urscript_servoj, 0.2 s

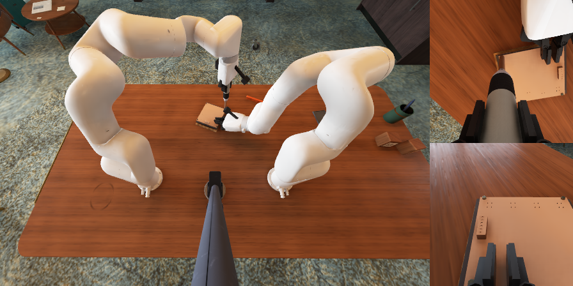R joints 13 15 16 154 138 55 -175, 378 -21 53, 36 85 -39, 92 -39 0, 10. L joints 16 20 31 95 -11 67 105, 471 -54 223, 0 -1 -100, -82 57 -1, 31. Camera -100 0 786, 42 0 -91, 0 -100 0
servoj([0.2303, 0.2578, 0.2749, 2.6891, 2.4148, 0.9672, -3.0549]) # right
rq_move(226) # right
servoj([0.2871, 0.3483, 0.5439, 1.6628, -0.1876, 1.1721, 1.8325]) # left
rq_move(167) # left

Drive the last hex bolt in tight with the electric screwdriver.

servoj([0.2337, 0.2712, 0.2740, 2.6845, 2.4207, 0.9561, -3.0589]) # right
servoj([0.2869, 0.3481, 0.5432, 1.6779, -0.1885, 1.1563, 1.8335]) # left
rq_move(255) # left
